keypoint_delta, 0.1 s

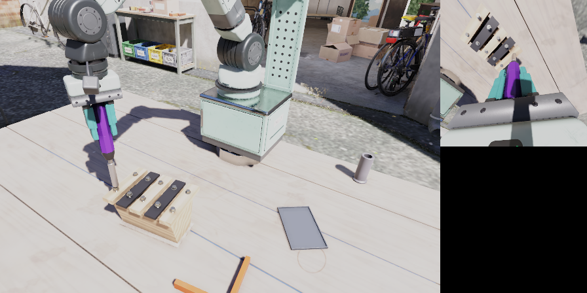R -247 302 536, 0 100 -1, -84 0 -55, 28. Camera 596, 1 53 85, 100 -2 0

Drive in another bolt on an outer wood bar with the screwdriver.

R500499500492500495509500506
